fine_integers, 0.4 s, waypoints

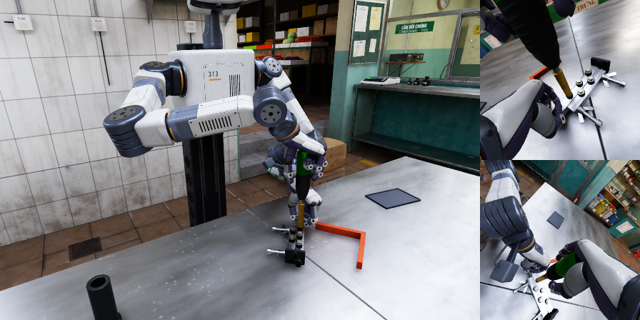R 547 -13 179, -4 2 -100, 17 98 1, 47, tips 15 16 124, 24 77 125, 6 78 125, -10 41 62, -21 39 57. L 526 13 10, 10 -26 -96, -95 -31 -2, 0, tips 18 -45 101, 20 -51 104, 7 -45 62, -10 -43 56, -21 -41 51. Camera 1041 -486 474, -81 48 -35, 51 86 -2
54660,-1326,17900,-2696,-30840,-283,4726,1546,1561,12381,2355,7746,12516,561,7829,12459,-981,4073,6186,-2138,3925,5741,52552,1274,1004,24079,-17442,3542,0,1762,-4453,10134,1996,-5055,10408,667,-4520,6241,-1009,-4323,5589,-2137,-4148,5079

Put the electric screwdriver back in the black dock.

54889,-1073,17992,-2791,-30818,10,4546,1490,1711,12382,2360,7698,12514,573,7763,12458,-999,4020,6667,-2160,3914,5907,52334,1402,-704,24080,-17384,3222,13,1801,-4611,10345,2000,-4694,10472,662,-4496,6317,-1013,-4327,5580,-2105,-4099,5105
